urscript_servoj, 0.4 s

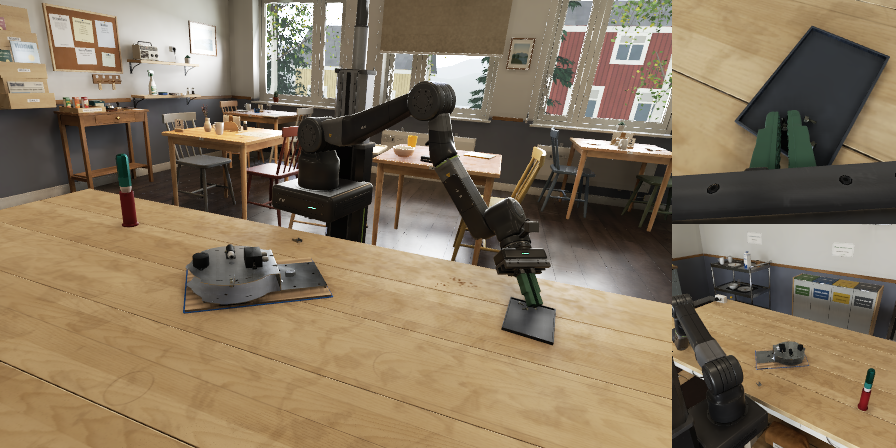R joints -81 78 61 -91 29 -60, 289 768 780, 58 50 -64, 66 -75 0, 6. Torso joints 463. Base. Camera 1214 813 1227, -80 -50 -34, -55 84 5
servoj([-1.4165, 1.3536, 1.0606, -1.5921, 0.5122, -1.0493])
rq_move(240)
set_torso([0.463])
set_base([0.000, 0.000, 0.0000])

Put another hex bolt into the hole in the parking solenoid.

servoj([-1.4095, 1.2920, 1.1186, -1.5760, 0.5170, -1.0436])
rq_move(247)
